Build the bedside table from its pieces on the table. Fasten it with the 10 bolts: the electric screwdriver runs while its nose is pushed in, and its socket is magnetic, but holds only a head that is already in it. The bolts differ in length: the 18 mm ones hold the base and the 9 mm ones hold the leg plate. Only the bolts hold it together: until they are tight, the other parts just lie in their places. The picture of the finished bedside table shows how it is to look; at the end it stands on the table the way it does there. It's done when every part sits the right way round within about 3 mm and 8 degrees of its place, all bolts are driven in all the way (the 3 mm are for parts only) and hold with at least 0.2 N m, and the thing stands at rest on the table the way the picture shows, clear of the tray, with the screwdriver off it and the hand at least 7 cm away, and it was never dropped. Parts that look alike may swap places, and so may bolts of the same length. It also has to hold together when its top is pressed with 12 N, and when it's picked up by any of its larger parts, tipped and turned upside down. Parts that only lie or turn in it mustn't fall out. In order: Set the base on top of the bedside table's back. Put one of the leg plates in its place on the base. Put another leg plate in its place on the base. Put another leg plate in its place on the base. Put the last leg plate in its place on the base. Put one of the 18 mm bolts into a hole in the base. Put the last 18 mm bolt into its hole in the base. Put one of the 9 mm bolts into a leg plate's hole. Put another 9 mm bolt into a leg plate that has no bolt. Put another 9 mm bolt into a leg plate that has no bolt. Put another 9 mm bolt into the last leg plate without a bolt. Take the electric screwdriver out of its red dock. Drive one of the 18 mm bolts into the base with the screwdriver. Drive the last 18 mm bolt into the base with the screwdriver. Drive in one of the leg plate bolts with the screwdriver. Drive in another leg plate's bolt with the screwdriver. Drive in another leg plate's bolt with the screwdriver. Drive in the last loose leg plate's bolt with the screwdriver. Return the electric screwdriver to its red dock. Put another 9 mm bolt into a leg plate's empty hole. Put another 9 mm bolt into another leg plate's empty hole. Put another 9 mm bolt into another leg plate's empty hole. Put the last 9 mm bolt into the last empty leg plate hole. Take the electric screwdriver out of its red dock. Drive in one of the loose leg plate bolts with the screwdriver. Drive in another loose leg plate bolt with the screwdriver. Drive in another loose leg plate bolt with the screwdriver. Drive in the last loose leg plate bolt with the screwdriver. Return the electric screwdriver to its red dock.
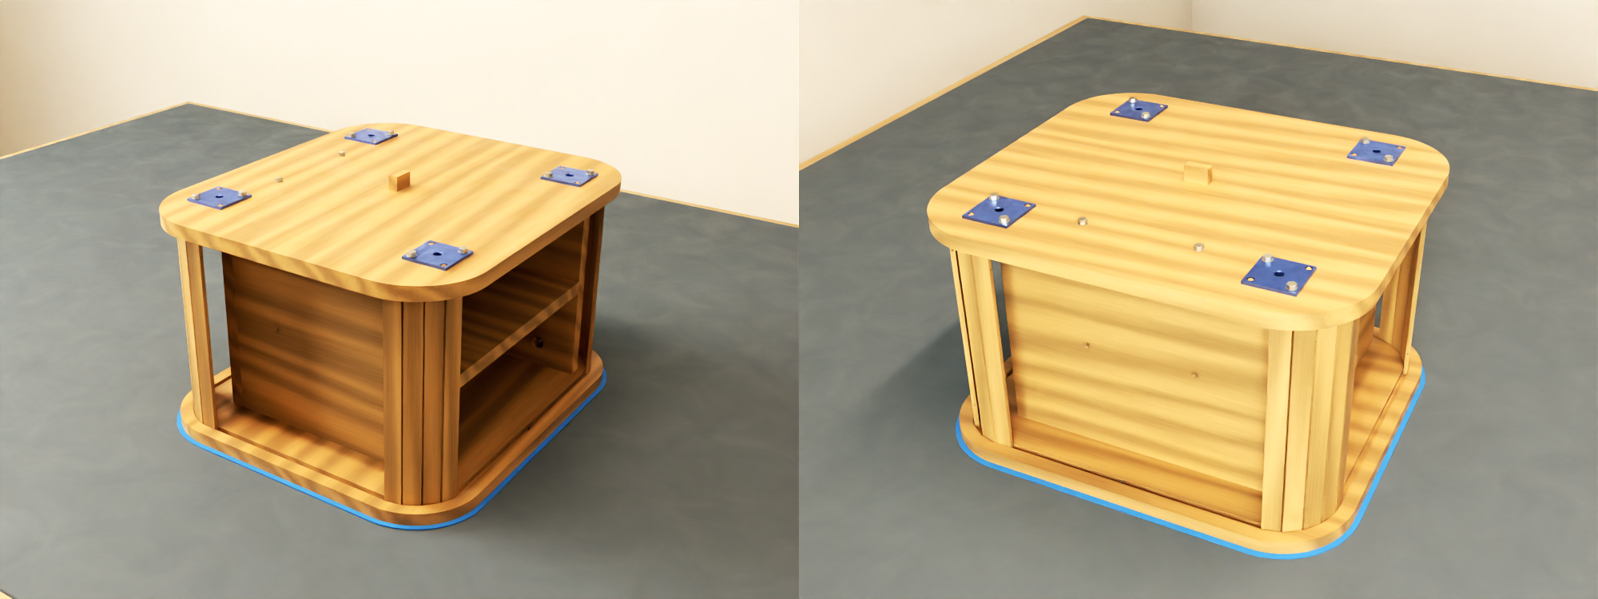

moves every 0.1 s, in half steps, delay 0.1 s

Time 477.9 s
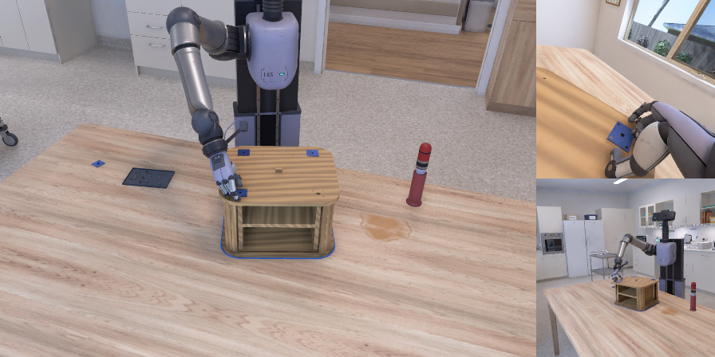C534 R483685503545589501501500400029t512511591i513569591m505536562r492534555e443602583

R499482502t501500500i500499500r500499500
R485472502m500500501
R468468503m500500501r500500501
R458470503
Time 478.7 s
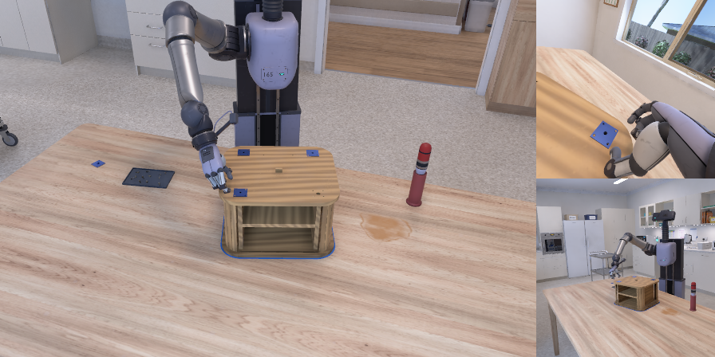C534 R476679503545589500500500400029t513511591i513568591m505536562r492534556e441598586

hold
hold
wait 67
R501492502
R501482502
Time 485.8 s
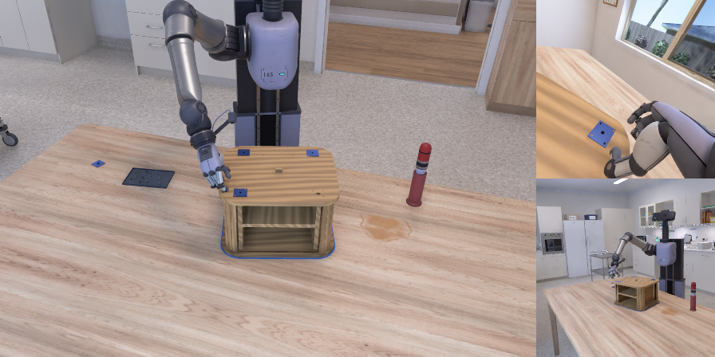C534 R476679503545589500500500400029t513511591i513568591m505536562r492534556e441598586

R501466502
R499452502
R499450502
R502456501
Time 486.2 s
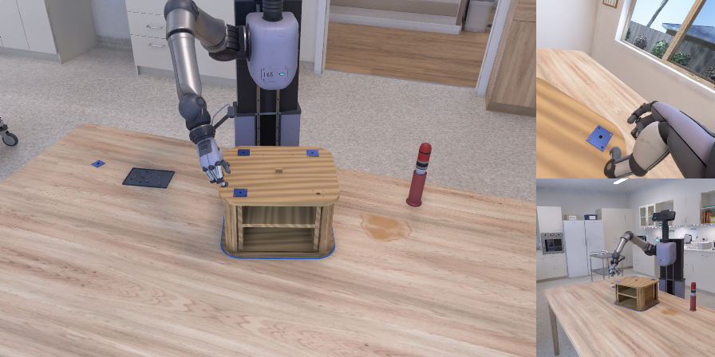C534 R476672503545589500500500400029t513511591i513568591m505536562r492534556e442594588

R502472501
R502484501
hold
hold
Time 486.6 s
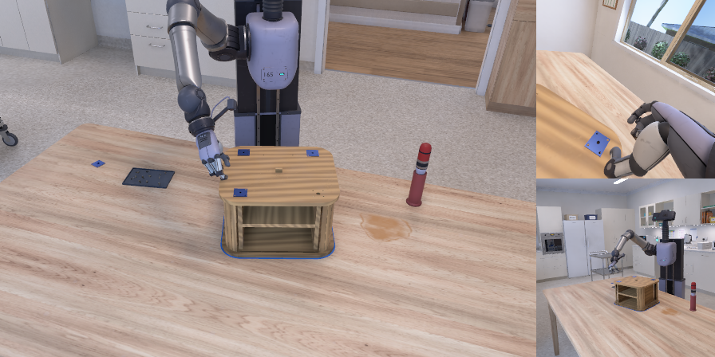C534 R476669502545589500500500400029t513511591i513568591m505536562r492534556e443593589

hold
hold
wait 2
B498494494
B496482483
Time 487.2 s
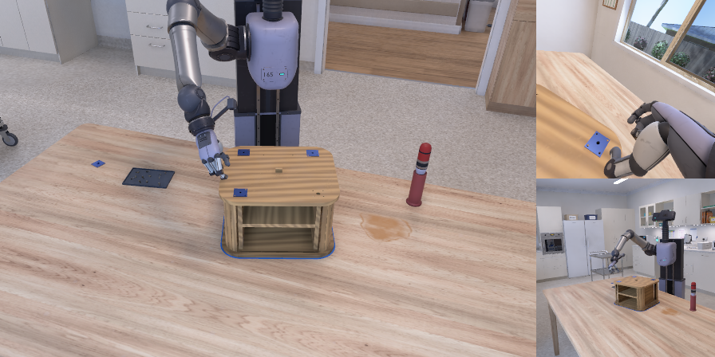C534 R473669503544590500499500400029t513511591i513568591m505536562r492534556e442592589

B493469471
B489459461
B486450453
B484443446
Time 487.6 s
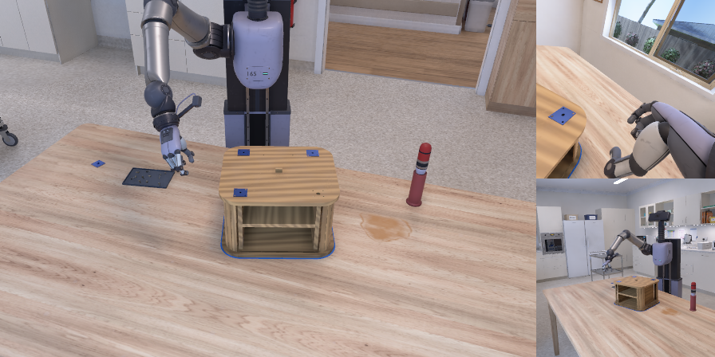C534 R440670509544590495488500401029t513511591i513568591m505536562r492534556e418592599

B483439442
B482438440
B483440441
B484444445
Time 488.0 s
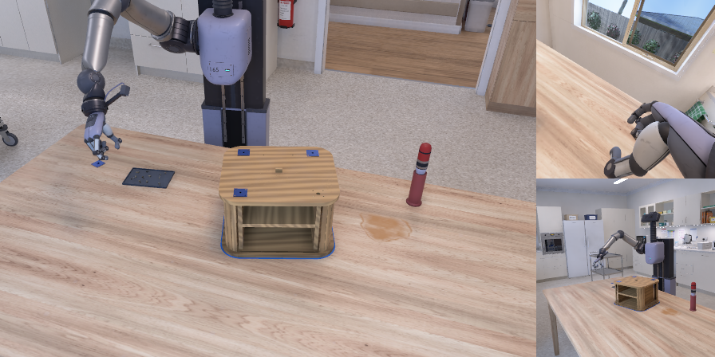C534 R381669531543589486469500405029t513511591i513568591m505536562r492534556e381592621

B486450452
B489459461
B492469471
B496481482
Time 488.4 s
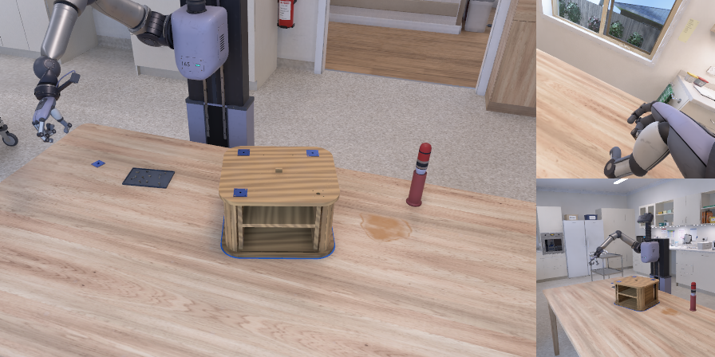C534 R351669548541589482459500409029t513511591i513568591m505536562r492534556e359592639

hold
hold
hold
hold
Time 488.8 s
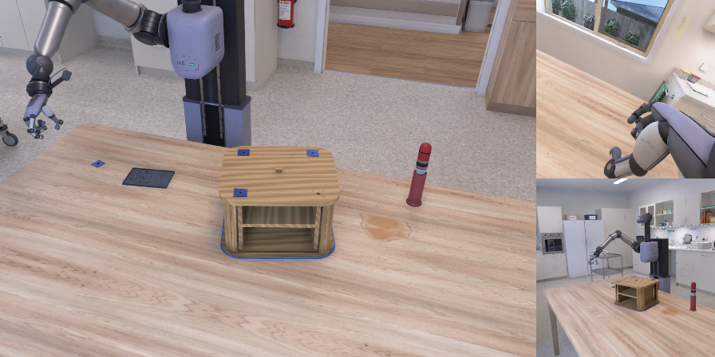C534 R351669548541590482459500409029t513511591i513568591m505536562r492534556e357592641

hold
hold
hold
hold
